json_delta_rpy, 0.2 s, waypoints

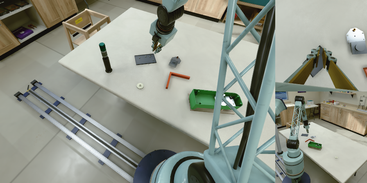R 783 120 84, 41 6 -91, -62 -71 -33, 12. Base. Head 2 57. Camera 50 213 664, 55 2 -84, 4 -100 0

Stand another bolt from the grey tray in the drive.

{"arm": {"position": {"x": -2.5, "y": 25.0, "z": -1.2}, "rotation": {"roll": -3.9, "pitch": -8.8, "yaw": 17.9}}, "base": {"forward": 0.0, "left": 0.1, "turn_left": 0.0}}
